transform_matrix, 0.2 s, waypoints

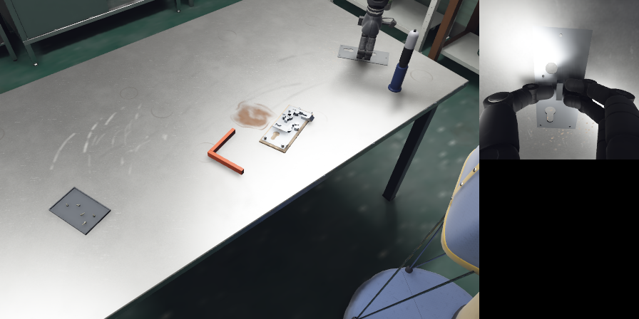R 621 -650 7, 0 0 -100, -26 97 0, 16, tips 0 -20 159, 15 18 160, -15 18 160. Base. Camera 293 801 997, 35 -55 -76, -85 -53 0
matrix: -0.966 -0.259 -0.003 0.621 -0.258 0.966 -0.002 -0.650 0.004 -0.001 -1.000 0.007; gripper: 0.016; thumb: 0.000 -0.020 0.159; index: 0.015 0.018 0.160; middle: -0.015 0.018 0.160
base: 0.000 0.000 0.000

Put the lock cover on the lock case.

matrix: -0.964 -0.267 0.008 0.622 -0.267 0.964 -0.003 -0.650 -0.007 -0.005 -1.000 0.005; index: 0.015 0.019 0.160; middle: -0.015 0.019 0.160
